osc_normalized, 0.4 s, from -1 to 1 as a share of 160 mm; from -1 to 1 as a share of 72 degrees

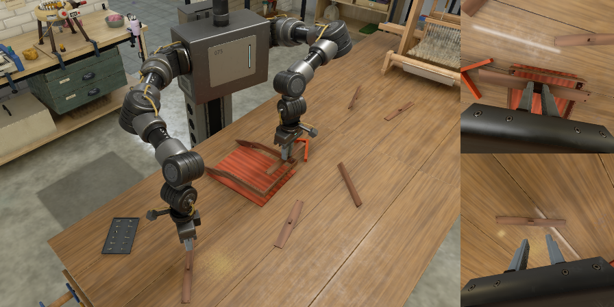R 625 -464 123, 0 0 -100, -97 24 0, 34. L 502 -1 154, 0 0 -100, 29 -96 -1, 17. Base. Camera 1226 -648 1008, -65 37 -66, 51 86 -3

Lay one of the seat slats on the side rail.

[0.052, -0.081, -0.231, 0.002, 0.000, -0.160, 0.39, 0.001, -0.137, -0.167, -0.004, 0.000, 0.017, 1.00, 0.000, 0.000, 0.000]
